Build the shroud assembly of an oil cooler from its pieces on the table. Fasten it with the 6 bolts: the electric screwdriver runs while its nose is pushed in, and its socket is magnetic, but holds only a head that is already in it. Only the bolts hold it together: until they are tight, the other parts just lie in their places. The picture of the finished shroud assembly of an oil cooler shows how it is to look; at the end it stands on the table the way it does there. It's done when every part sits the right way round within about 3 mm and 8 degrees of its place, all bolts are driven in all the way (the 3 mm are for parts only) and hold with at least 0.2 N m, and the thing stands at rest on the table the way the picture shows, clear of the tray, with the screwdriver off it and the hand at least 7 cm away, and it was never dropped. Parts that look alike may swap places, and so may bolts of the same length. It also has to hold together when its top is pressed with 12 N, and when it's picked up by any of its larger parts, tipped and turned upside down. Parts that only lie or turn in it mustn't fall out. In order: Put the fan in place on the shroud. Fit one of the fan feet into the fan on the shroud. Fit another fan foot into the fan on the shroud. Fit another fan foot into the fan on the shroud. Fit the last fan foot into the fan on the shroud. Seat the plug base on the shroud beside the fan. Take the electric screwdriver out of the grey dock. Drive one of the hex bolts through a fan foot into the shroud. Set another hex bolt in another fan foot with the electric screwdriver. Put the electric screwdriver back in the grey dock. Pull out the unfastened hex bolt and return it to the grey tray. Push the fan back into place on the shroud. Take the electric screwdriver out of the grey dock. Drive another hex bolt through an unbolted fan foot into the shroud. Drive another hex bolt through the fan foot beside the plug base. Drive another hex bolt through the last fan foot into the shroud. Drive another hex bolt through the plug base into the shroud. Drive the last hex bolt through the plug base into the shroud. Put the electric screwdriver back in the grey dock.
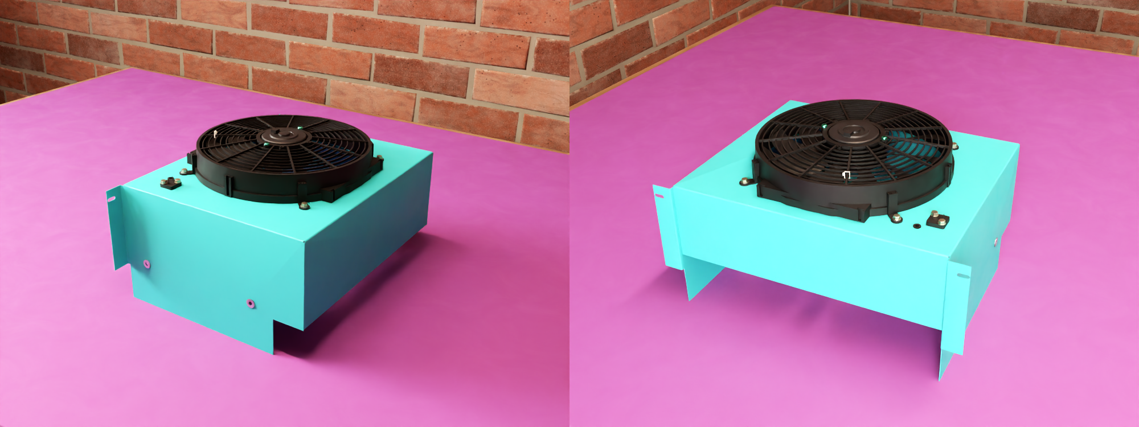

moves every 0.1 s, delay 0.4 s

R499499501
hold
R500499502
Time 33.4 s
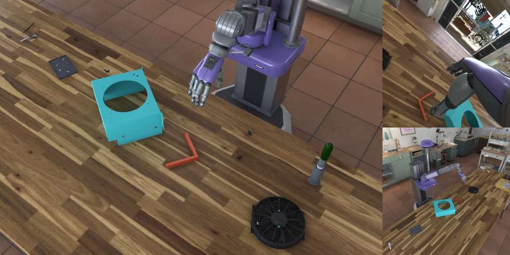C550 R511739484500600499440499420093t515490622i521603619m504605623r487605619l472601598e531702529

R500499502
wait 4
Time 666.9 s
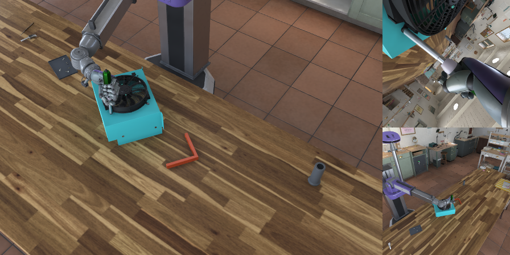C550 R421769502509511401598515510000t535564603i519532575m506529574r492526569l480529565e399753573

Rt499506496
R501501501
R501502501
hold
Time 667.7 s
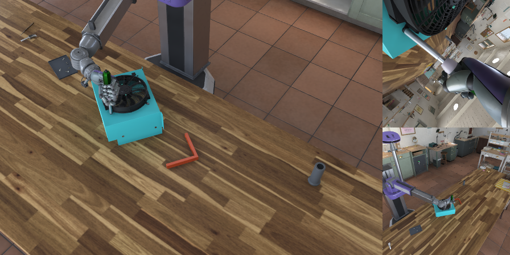C550 R421769502509511401598515510000t535565602i519532575m506529574r492526569l480529564e399754572

hold
R501502501
hold
hold
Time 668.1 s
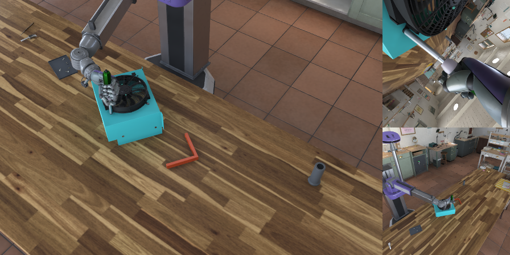C550 R421769502509511401598515510000t534565602i519532575m506529574r492526569l480529564e399754572

Rl502500492
hold
R501502502
hold
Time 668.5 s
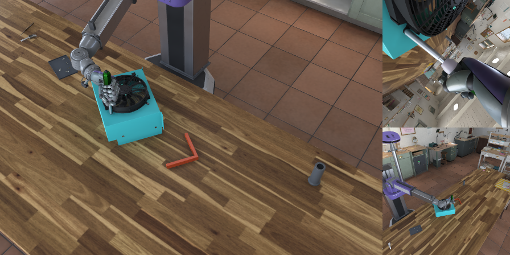C550 R421769502509511401598515510000t534565602i519532575m506529574r492526569l480529564e399754572

Rt499506497
hold
hold
Rl502500492
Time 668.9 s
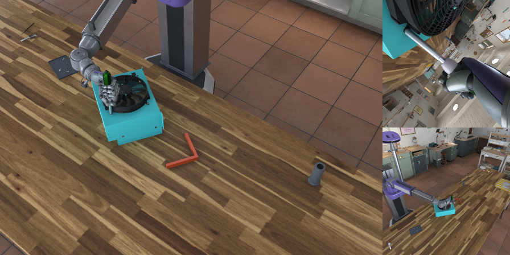C550 R421770502509511401598515511000t534565601i519532575m506529574r492526569l480528565e399754572

hold
hold
Rt499506496
hold
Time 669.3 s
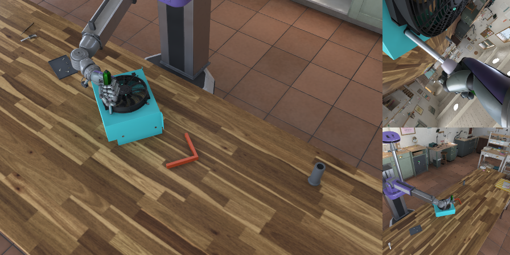C550 R421770502509511401598515511000t534565602i519532575m506529574r492526569l480528565e399754572

hold
hold
hold
Rt498506495
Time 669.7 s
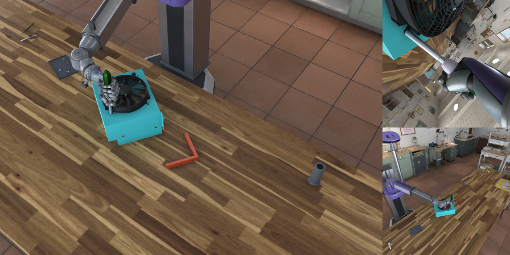C550 R421770502509511401598515511000t535565602i519532575m506529574r492526569l480528565e399754572

hold
R499500501
R497497502
R495495502t499505497
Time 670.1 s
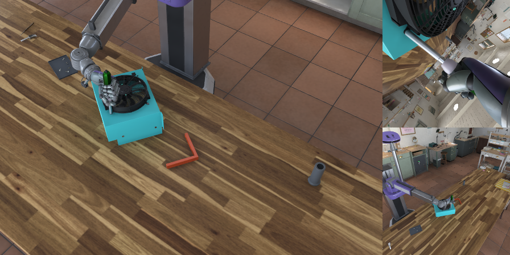C550 R421770502509511401598515511000t535565602i519532575m506529574r492526569l480528565e399754572

R495493502t499504498
R497489502l503500492
R499483502
R499486503t499502499
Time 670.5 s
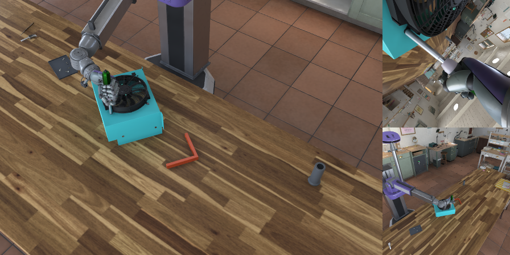C550 R421769503509511401598515510000t534567600i519532575m506529574r492526569l480528564e398753573

Rt499500501
Rt499499501
R500498501
Rl501501492
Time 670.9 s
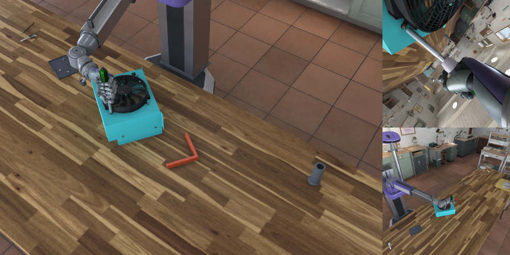C550 R420765503508509401599514510000t535567601i519532575m506529574r492526569l481528564e397750573

hold
Rt499502499
hold
Rt499501499
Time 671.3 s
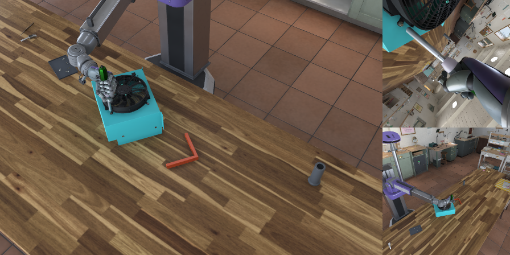C550 R419764503508509401599513509000t535564602i519532575m506529574r492526569l481528564e397750573

hold
hold
Rl501502492
hold
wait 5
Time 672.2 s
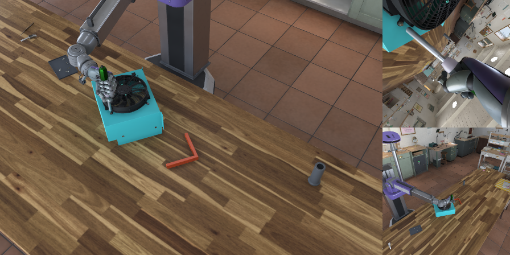C550 R419764503508509401599513509000t535564602i519532575m506529574r492527569l481529564e397750573

hold
hold
hold
hold
hold
hold
Rl502501492
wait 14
Rl501500492
hold
hold
hold
hold
hold
hold
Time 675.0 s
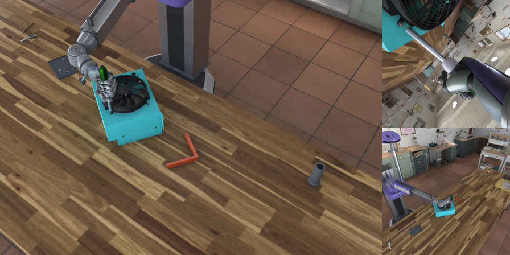C550 R419764503508509401599513509000t535564602i519532575m506529574r492527569l481529564e397751573

hold
hold
hold
hold
hold
hold
hold
hold
hold
hold
hold
hold
hold
hold
hold
hold
hold
hold
hold
hold
hold
hold
hold
hold
hold
Rl502501492
hold
hold
hold
hold
hold
hold
hold
hold
hold
hold
hold
hold
hold
hold
hold
hold
hold
hold
Rl501501492
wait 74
R500498502500499501500
R499497504500497505500
R496496507499495509500
R494497513498493513500
R492500520498492515500
R489503528498491517500
R486506534499491516500
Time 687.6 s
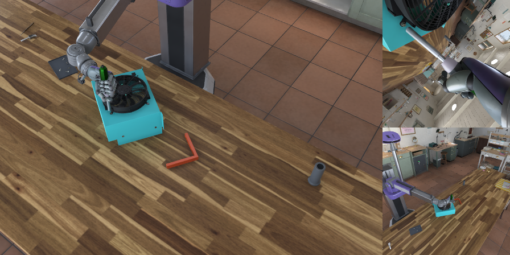C550 R419764504511509401597520513000t535564602i519532575m506529574r492527569l481529564e396749573

R485510541500491515500
R485512546501492513500
R485514548501493511500
R485515548502494510500
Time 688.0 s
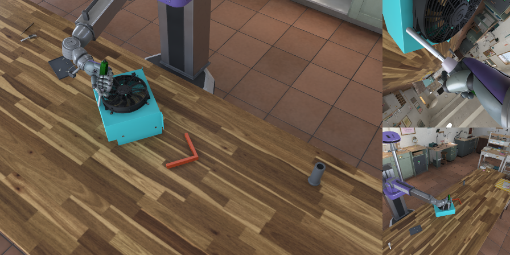C550 R415766515522509403588542523000t535564602i519532575m506529574r492527569l481529564e391745580

R486516549502494510500
R486516548502494509500
R486517549502494508500
R486517549503494508500
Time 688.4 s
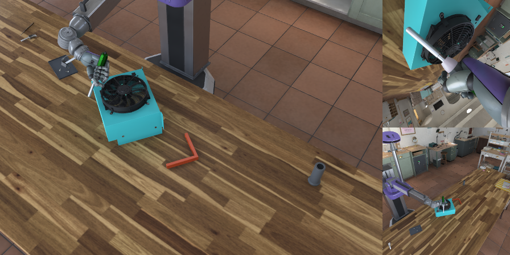C550 R409772534529513405576556532000t535564602i519532575m506529574r492527569l481529564e387746595

R487517549503494509500
R487517547502494509500
R487517547502494508500
R487518547503494508500
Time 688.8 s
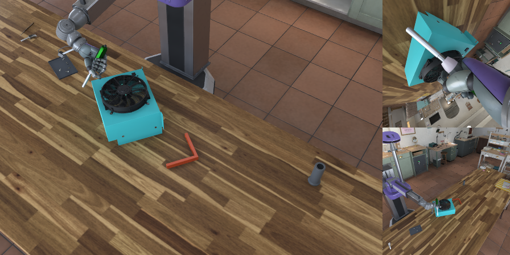C550 R404780554535519408566564539000t535564602i519532575m506529574r492527569l481529564e383748611

R487519547503494508500
R487519547503494508500
R488520547503493508500
R488520546503493508500
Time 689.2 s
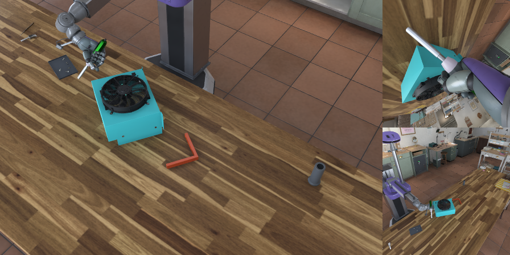C550 R399788574540525412554571545000t535564602i519532575m506529574r492527569l481529564e381751626

R487521545503494509500
R488522545504493509500
R488524544504493509500
R488526543503492509500
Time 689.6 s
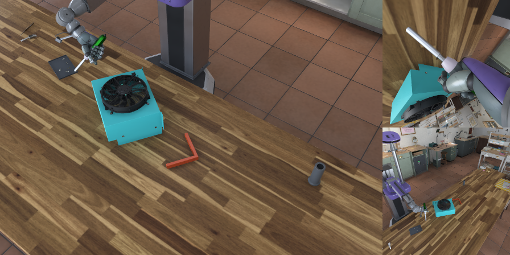C550 R394797593545532417542575551000t535564602i519532575m506529574r492527569l481529564e378755640

R489528541503492509500
R490528535503492509500
R492525525503492508500
R495520516503494507500
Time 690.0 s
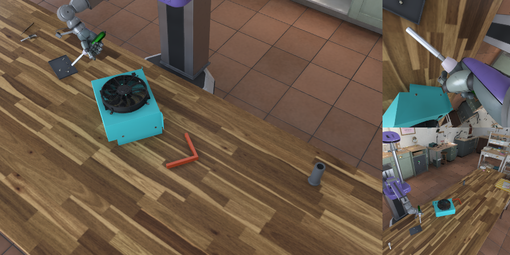C550 R389808612549540423527578557000t535564602i519532575m506529574r492527569l481529564e377760653

R498511508
R500502503501499502500
hold
R500499500
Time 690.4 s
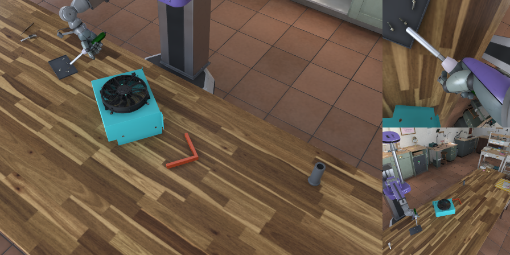C550 R386819623552547429512578561000t535564602i519532575m506529574r492527569l481529564e377765659

hold
hold
hold
hold
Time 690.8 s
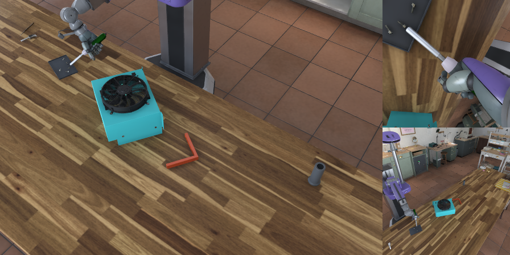C550 R386820623552548430511578562000t535564602i519532575m506529574r492527569l481529564e377766659

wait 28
Rl501501491
hold
hold
hold
hold
hold
hold
hold
R500500501
R499504500
R499507499501500501500
R499506499
R498504500
R497502500
R496500501500498500500
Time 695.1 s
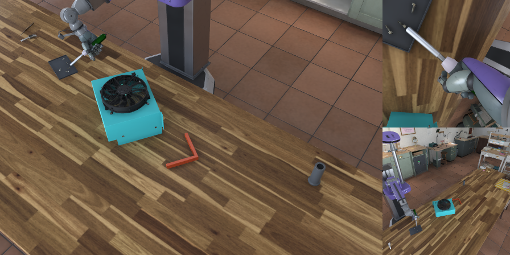C550 R386821623552549430511578562000t535564602i519532575m506529574r492527569l481528564e377767658

R495499504500495500500
R495499505500493500500l502501492
R494499502501495501500
R493498498
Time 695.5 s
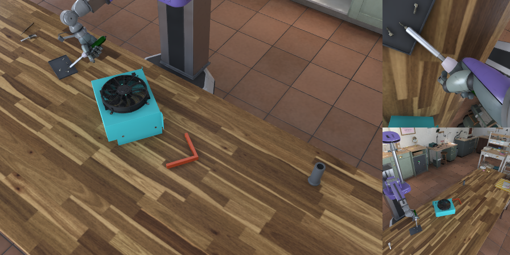C550 R385823623552549430510578562000t535564602i519532575m506529574r492527569l481528564e376769658

R492498496500499500500
R491499496
R491499495
R492499495
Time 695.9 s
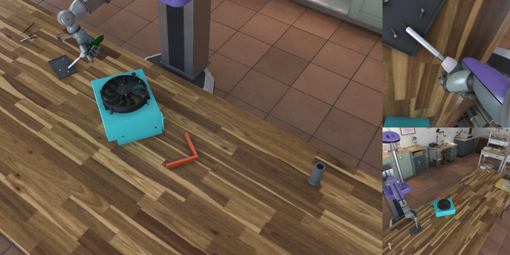C550 R383823624557549434505578563000t535564602i519532575m506529574r492527569l481529564e373769656

R492499495
R492498495
R492498494
R492499494
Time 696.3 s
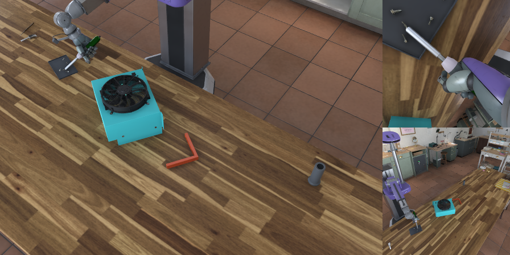C550 R379823621558549435505578563000t535564602i519532575m506529574r492527569l481529564e369769654

R493499494501502501500
R494499492501505501500
R496499486500510500500
R498499481500514500500
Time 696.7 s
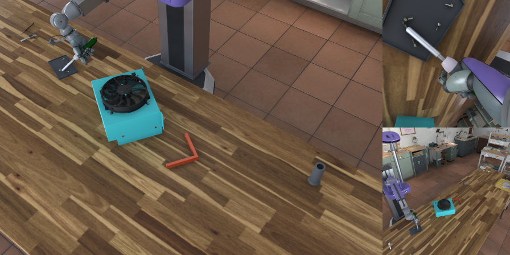C550 R376823619558549435505578563000t535564602i519532575m506529574r492527569l481529564e366769651

R500498479500517500500
R500498478500519501500
R499498478500520500500
R497499479500520500500
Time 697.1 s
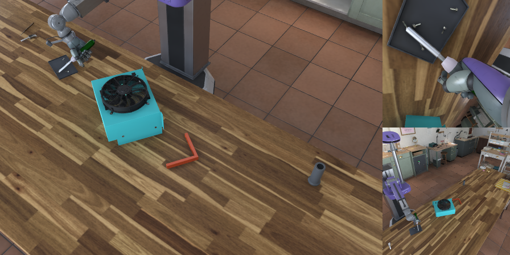C550 R373823613551549429511578562000t535564602i519532575m506529574r492527569l481529564e366769648

R495499480500520500500
R494498480500520501500
R492498481500520501500
R490498482500519500500
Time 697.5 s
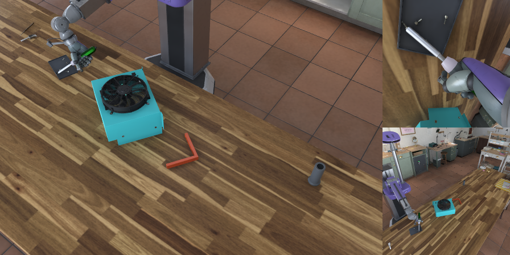C550 R372823603530549418528577557000t535564602i519532575m506529574r492527569l481529564e370769645

R488498483500519500500
R487498484500519500500
R488499489500515500500
R491499495500510500500
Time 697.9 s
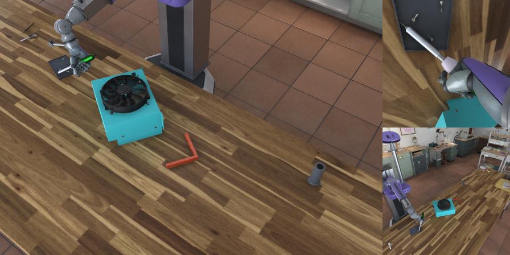C550 R368823594506550413542577547000t535564602i519532575m506529574r492527569l481529564e373769641

R493498503500506501500
R494498508
R494499510500500500500
R494499510
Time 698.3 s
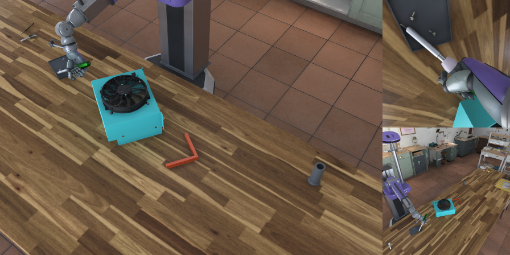C550 R362823588486550414552577536000t535564602i519532575m506529574r492527569l481529564e374769638

R494498510
R495498510
R495499509
R494499509
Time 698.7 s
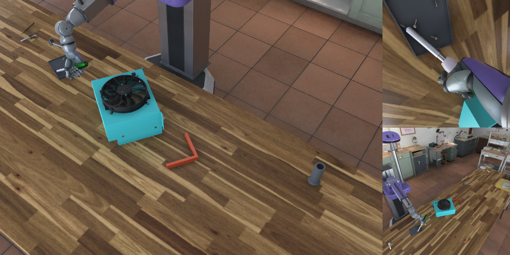C550 R359823591483549415553578534000t535564602i519532575m506529574r492527569l481529564e372769641

R494499510
R494499510
R495499509
R495498509
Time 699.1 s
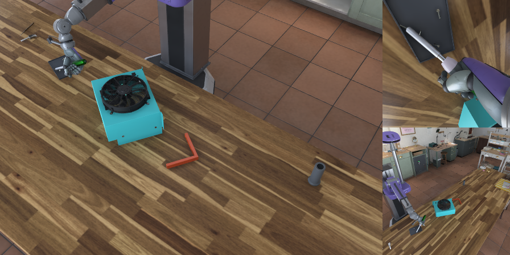C550 R357823594483549415553578534000t535564602i519532575m506529574r492527569l481529564e371769644

R494498509
R494498510
R494499510
R495499510
